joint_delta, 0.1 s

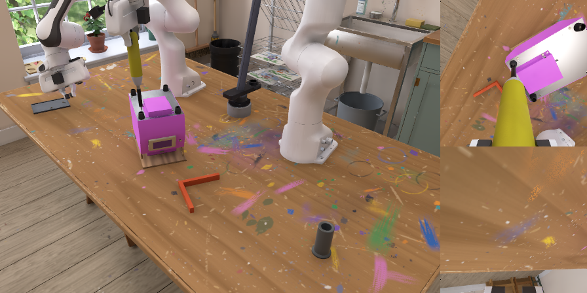R joints 26 18 -39 137 64 51 -101, 533 -403 113, 12 54 -83, -63 69 35, 13. L joints 20 -6 13 110 1 75 -22, 502 66 429, 0 1 -100, -82 -57 -1, 34. Camera 1031 974 735, -58 -61 -54, -73 69 0

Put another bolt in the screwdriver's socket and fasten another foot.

R475525501495440448285500 L500500500499500502499466
